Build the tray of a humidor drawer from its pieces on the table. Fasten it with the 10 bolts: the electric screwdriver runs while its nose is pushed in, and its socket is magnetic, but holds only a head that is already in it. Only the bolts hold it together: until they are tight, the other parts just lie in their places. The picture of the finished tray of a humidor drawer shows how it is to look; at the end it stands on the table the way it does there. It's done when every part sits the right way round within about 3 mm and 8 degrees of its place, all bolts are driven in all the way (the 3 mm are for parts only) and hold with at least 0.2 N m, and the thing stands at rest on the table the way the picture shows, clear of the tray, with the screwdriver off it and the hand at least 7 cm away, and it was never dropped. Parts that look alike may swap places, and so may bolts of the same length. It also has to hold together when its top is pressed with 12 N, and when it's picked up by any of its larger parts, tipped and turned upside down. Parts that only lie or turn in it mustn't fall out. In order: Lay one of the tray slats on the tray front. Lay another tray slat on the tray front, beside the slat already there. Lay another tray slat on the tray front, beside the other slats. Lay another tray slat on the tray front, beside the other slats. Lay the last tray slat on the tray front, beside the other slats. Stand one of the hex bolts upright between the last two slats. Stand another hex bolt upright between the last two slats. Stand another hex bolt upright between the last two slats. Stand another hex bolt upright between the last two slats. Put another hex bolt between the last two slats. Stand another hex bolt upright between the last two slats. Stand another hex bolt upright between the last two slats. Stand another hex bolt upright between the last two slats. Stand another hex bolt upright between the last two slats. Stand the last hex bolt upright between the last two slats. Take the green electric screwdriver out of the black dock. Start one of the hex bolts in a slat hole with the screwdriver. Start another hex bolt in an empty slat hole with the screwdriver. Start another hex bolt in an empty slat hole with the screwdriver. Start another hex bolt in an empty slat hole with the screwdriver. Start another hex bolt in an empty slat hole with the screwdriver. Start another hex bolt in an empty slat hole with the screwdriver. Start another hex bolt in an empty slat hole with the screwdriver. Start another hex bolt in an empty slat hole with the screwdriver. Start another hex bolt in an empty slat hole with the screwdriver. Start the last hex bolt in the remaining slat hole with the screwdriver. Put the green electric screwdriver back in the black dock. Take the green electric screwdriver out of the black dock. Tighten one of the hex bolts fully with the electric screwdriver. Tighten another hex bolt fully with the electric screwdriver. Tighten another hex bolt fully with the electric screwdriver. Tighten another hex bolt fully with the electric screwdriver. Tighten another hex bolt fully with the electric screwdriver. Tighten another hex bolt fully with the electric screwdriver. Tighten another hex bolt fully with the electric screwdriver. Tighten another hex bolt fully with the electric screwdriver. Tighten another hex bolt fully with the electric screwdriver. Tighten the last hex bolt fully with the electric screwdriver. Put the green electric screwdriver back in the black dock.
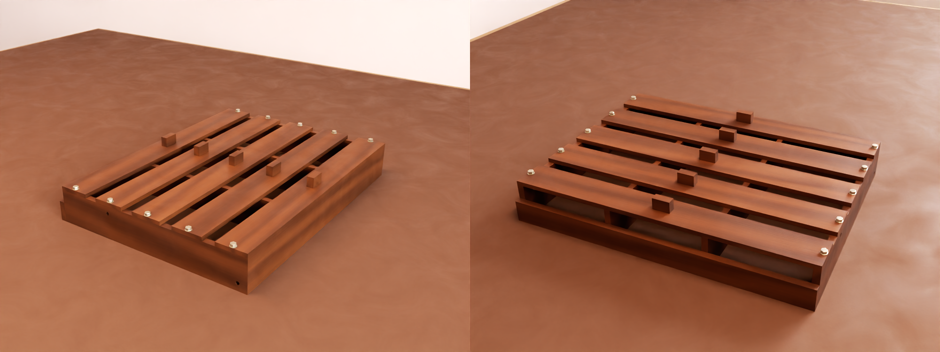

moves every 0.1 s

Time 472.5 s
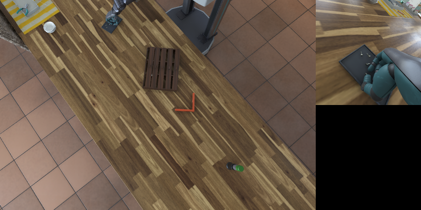C578 R409857487511597479406517530000t518535604i519560604m506537587r491532578l482532570e452796501

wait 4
R499501500
R500502500
R500503500
hold
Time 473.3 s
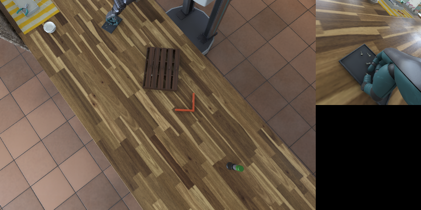C578 R409857487511597479406517530000t518535604i519560604m506537587r491532578l482532570e452796502

R499503499
Rt500502500i500499501
Rt500503499i500499500m500499499r500500499
Rt500504498i500498500m500498496r500499496l501500497
